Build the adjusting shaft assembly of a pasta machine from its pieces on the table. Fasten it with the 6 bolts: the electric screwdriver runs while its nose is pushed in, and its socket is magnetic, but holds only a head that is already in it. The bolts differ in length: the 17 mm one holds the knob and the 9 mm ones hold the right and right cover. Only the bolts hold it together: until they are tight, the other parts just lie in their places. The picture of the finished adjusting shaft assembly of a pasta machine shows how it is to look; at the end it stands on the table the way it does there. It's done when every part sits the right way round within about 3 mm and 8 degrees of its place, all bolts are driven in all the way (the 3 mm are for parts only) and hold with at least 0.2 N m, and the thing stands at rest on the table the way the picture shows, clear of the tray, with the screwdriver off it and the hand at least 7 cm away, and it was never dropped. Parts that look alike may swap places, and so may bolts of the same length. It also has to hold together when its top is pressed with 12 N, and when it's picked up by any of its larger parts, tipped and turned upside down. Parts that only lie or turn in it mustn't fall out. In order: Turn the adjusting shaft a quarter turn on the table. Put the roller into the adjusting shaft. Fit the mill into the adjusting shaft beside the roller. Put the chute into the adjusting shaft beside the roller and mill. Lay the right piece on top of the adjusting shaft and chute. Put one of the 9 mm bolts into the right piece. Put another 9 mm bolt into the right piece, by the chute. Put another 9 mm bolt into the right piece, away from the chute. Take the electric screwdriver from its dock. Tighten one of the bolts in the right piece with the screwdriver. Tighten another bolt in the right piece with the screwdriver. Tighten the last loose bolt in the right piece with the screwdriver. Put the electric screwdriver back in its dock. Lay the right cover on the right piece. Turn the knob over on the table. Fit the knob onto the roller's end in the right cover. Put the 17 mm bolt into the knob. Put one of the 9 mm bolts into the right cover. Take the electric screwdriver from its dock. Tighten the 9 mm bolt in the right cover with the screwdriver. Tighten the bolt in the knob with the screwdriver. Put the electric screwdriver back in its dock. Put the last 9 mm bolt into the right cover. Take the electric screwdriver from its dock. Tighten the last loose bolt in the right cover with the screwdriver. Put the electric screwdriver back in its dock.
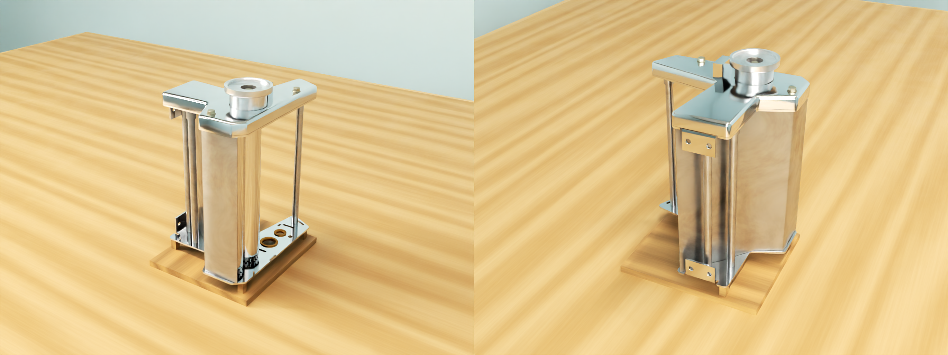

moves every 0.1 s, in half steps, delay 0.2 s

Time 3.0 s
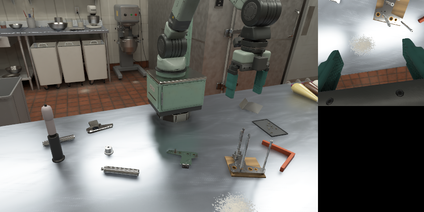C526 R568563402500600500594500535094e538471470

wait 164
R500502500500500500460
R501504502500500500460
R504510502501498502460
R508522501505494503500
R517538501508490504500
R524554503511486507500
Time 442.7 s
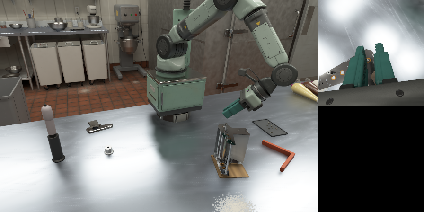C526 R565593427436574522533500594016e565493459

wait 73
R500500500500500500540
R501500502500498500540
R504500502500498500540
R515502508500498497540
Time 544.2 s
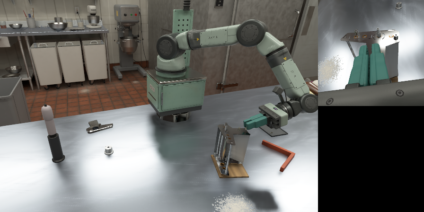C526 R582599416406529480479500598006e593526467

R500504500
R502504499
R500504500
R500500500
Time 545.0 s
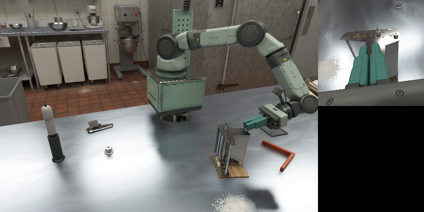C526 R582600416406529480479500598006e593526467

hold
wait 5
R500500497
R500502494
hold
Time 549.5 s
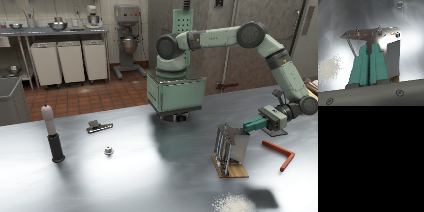C526 R581601415406528480479500598006e593528467

hold
hold
hold
hold
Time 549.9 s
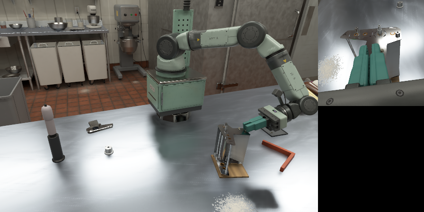C526 R581601415406528480479499598006e594528468

hold
R503502500
hold
R501502502
hold
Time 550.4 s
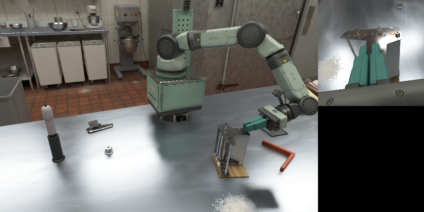C526 R581601415406528480479499598006e594528468

R500500503
hold
R500502500
R499502498
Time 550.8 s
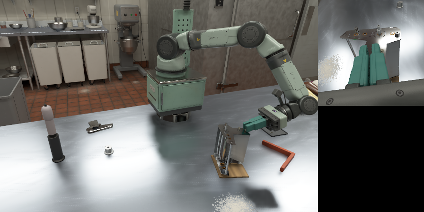C526 R581601416406529480479500598006e594528468

R499502498
R500502497
hold
R503502497
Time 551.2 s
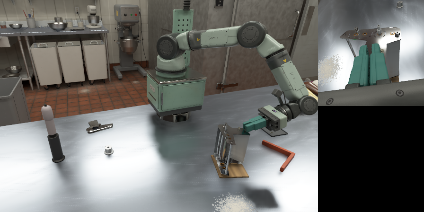C526 R581601416406528480479499598006e594528468

R502500499
hold
hold
hold
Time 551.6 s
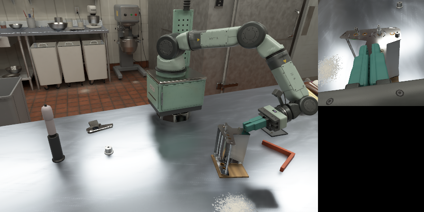C526 R581601416406528480479499598006e594528468

hold
hold
hold
R500502500
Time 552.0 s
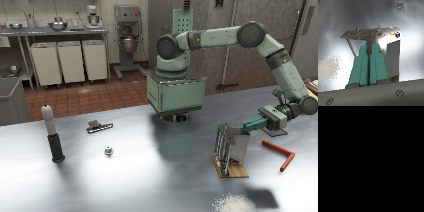C526 R581601416406528480479499598006e594528468

hold
hold
hold
hold
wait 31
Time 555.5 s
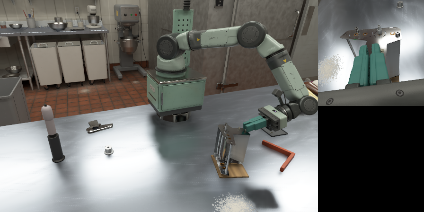C526 R581601416406528480479500598006e594528468

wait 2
R500502500500500500514
R500502500500500500505
hold
R500498500
R500494500
R500486500
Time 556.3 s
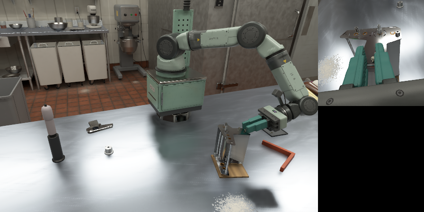C526 R581602416406528480479500598011e594528468

R500478500
R501472502
R501470502
R501472502
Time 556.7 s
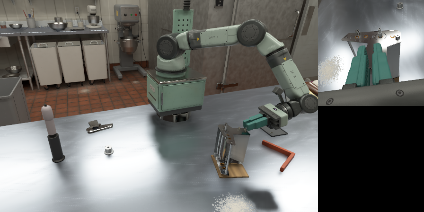C526 R581599416406528480479500598011e594526468

R500478500
R500486500
R500494500
hold
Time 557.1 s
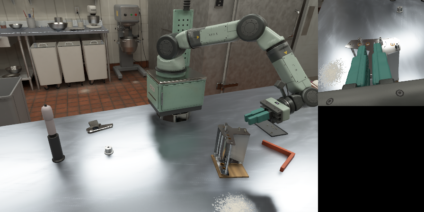C526 R582593416406529480479500598011e593521469

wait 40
R500500500500500500513
R501500502502500499500
R505500503503500497500
R515498511505496493500
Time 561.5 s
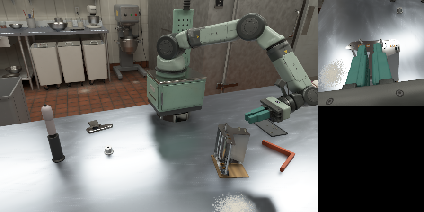C526 R582592416406528480479500598011e593521469

R525496521505494488500
R540496534510492481500
R550502544515488474500
R557514551518486472500
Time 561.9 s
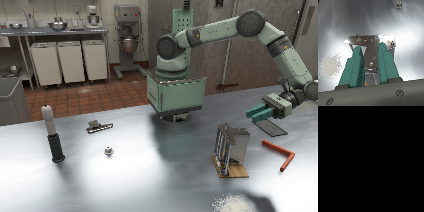C526 R586592419409536478476497597024e592518471

R559526555518488472500
R559538557518488472500
R558548559519486470500
R555552558519486470500
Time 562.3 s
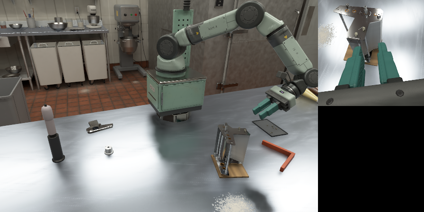C526 R598596430421556476465491593024e591510475

R556554560518486469500
R559554563518486469500
R555550561517488470500
R554548564518488469500
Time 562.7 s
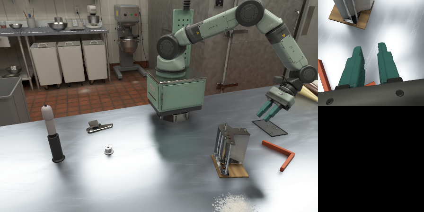C526 R611608444438575478453487587024e591507478

R555548568518486469500
R555548568518486469500
R555548568517486467500
R555548568515488469500
